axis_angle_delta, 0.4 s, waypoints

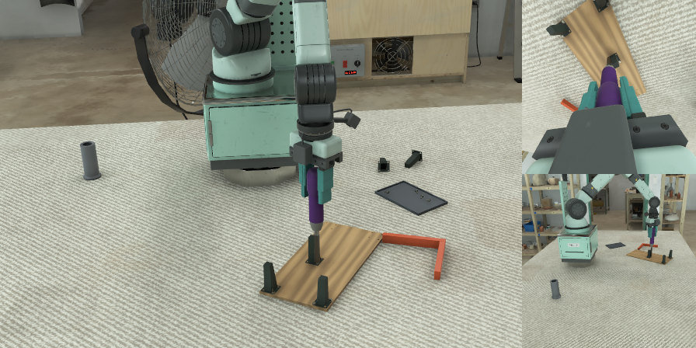R 488 106 172, 0 0 -100, -75 -67 0, 35. Camera 1819 -7 840, -91 0 -42, 3 100 -4

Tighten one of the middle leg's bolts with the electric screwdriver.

position: 0.0 0.0 -0.5; rotation: 0.39 -0.90 0.18 0.1; gripper: 2.5
